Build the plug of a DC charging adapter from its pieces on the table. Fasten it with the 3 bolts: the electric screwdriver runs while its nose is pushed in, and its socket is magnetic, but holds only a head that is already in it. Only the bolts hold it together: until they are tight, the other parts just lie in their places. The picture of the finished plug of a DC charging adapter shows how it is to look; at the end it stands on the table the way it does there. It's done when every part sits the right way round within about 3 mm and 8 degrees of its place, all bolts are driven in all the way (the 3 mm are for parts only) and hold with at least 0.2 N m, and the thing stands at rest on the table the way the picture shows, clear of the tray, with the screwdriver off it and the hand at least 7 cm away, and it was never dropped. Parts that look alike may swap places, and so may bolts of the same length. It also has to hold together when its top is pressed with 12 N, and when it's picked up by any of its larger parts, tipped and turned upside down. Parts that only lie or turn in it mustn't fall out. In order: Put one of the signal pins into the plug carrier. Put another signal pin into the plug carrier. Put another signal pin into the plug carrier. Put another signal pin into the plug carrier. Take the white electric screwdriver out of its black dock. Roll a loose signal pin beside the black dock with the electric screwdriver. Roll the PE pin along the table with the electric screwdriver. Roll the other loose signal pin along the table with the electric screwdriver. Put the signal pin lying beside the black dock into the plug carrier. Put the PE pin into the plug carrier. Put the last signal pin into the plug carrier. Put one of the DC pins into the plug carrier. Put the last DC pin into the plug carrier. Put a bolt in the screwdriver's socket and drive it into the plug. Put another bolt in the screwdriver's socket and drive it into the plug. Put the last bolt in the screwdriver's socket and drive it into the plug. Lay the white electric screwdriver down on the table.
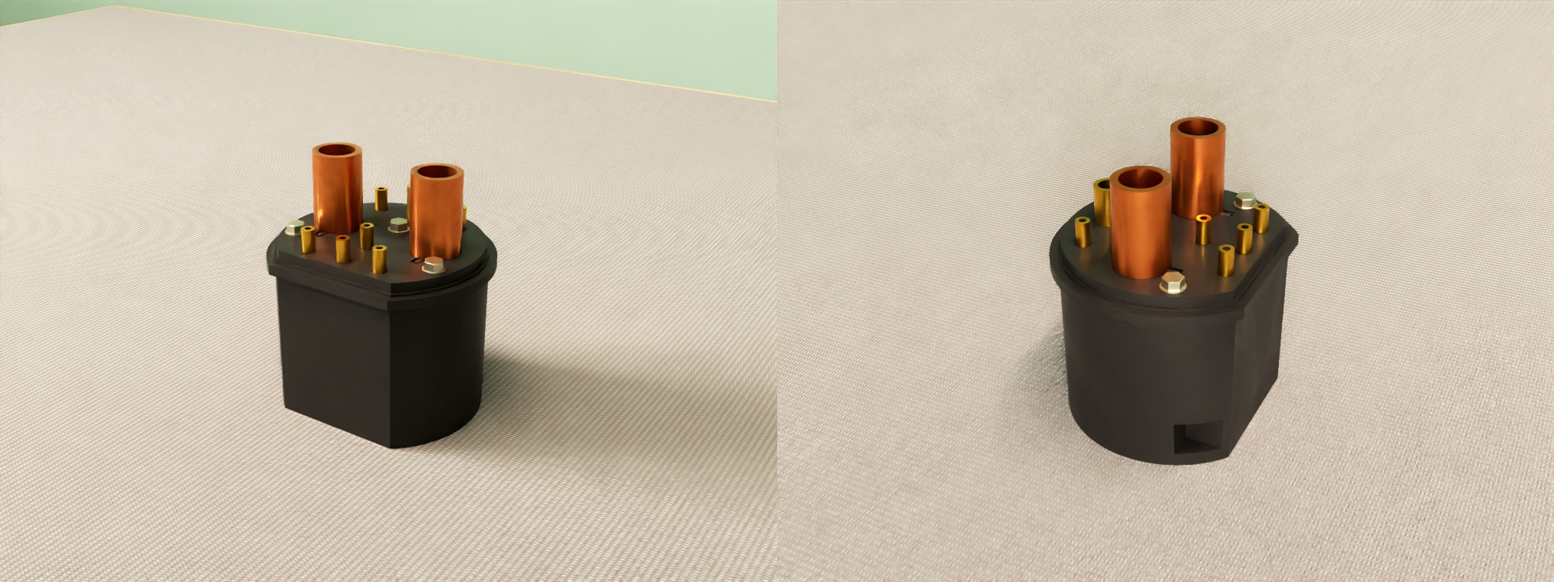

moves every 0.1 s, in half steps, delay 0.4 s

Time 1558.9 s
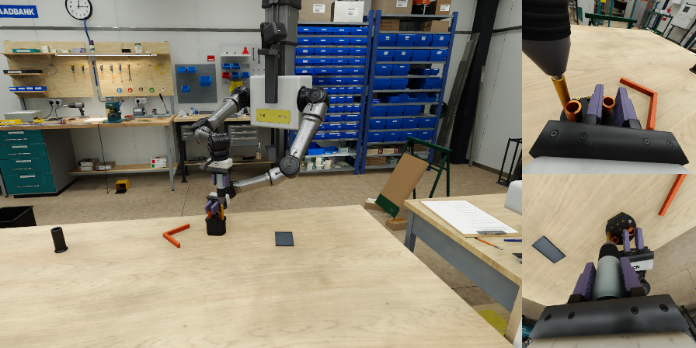C519 R453612555498600502407497538037e423567630 L437644558462518409408499539020e531608604

R499486503
R499476503
R500462500
R501444497
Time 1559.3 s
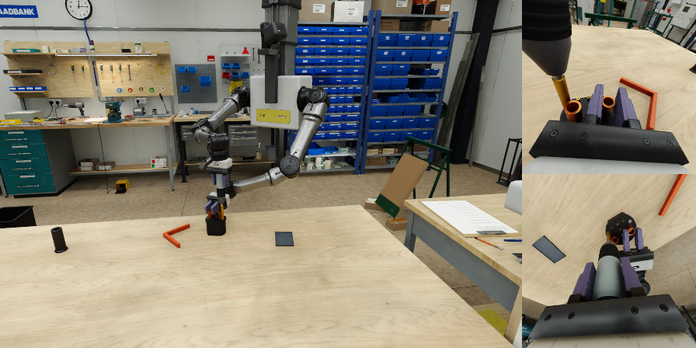C519 R453612555498600502407498538037e422567630 L437644558462518409408499539020e531608604

R500442500
R500454500
R497470499
R499486498
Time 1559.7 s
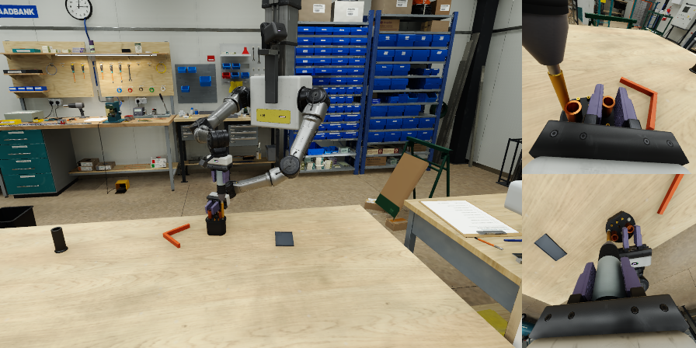C519 R453607555499600501407499538037e421566630 L437644558462518409408499539020e531608604

hold
R500498500
hold
hold
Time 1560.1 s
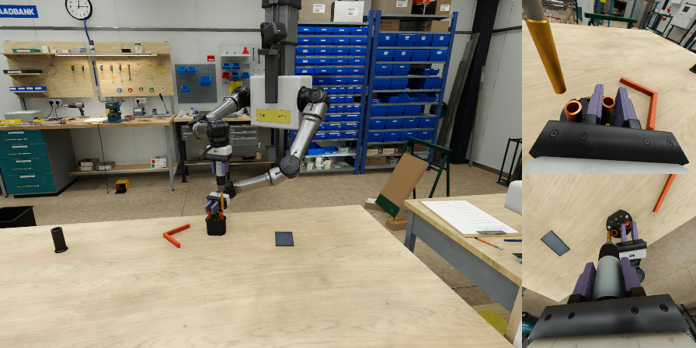C519 R453598555499600502407499538037e420561629 L437644558462518409408499539020e531608604

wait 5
L499500498500500500514
L499500498500500500510
hold
hold
L500500500
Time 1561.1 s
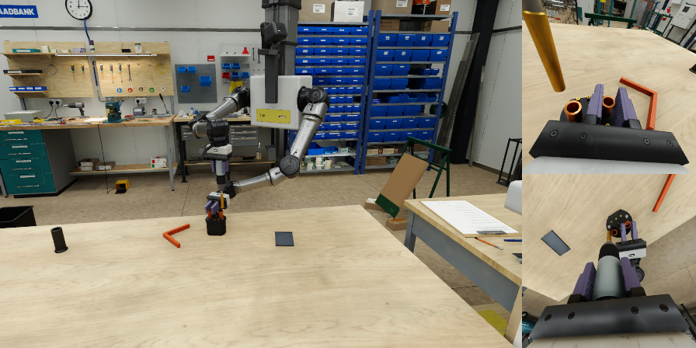C519 R453598555499600502407499538037e420561629 L437644558462518409408499539020e531608604

hold
hold
hold
hold
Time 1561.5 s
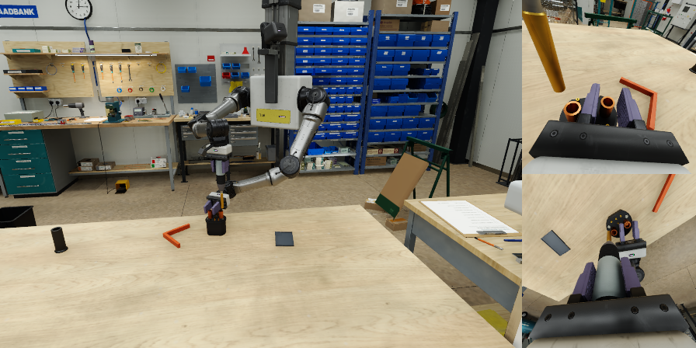C519 R453598555499600501407499538037e420561629 L437644558462518409408499539030e531608604

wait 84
R500492500500498500500 L502498508
R503484501500492500500 L505494518e511502499
R509472504500486500500 L512480534
R514464508500478500500 L519462547
R518466511500474500500 L523450562
R516476512500474500500 L526446570
R512484509500478500500 L527448577
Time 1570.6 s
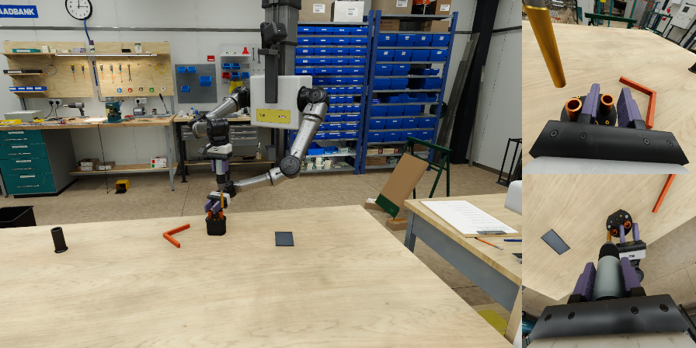C519 R453596556499600501406499535037e420561629 L437644560461518409408499539030e532608604

R507490505500486500500e493486499 L531454576498500501536
R504496503500494500500 L535452575498504501500
R501498502500498500500 L538446568496508500500
L538436539494518501500e550498479
